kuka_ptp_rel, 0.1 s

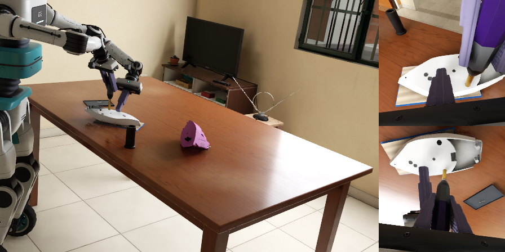R joints 82 6 -97 92 -114 59 -145, 454 148 157, 25 40 -88, -84 54 0, 29. L joints 67 33 -96 55 -41 68 -102, 498 108 67, -21 -74 -64, -97 24 4, 0. Torso joints 406. Base. Camera 732 -1980 726, 5 95 -32, 99 -2 12

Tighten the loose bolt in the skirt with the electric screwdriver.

R: PTP_REL {A1 -0.01, A2 -0.02, A3 0.00, A4 -0.06, A5 0.02, A6 -0.01, A7 -0.04}
R: GRIP(19.0)
L: PTP_REL {A1 -0.02, A2 -0.03, A3 0.01, A4 -0.08, A5 0.02, A6 0.04, A7 -0.04}
